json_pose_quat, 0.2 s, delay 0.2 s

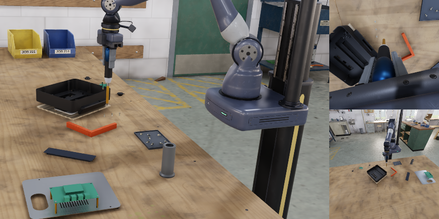R 518 -217 228, 2 0 -100, -25 97 0, 34. Base. Camera 1024 1420 664, -39 -86 -33, -92 39 8
{"arm": {"position": [0.518, -0.217, 0.228], "rotation": [0.009, -0.126, 0.992, 0.000], "gripper": 0.034}, "base": [0.000, 0.000, 0.000]}

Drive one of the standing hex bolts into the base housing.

{"arm": {"position": [0.519, -0.217, 0.234], "gripper": 0.000}}
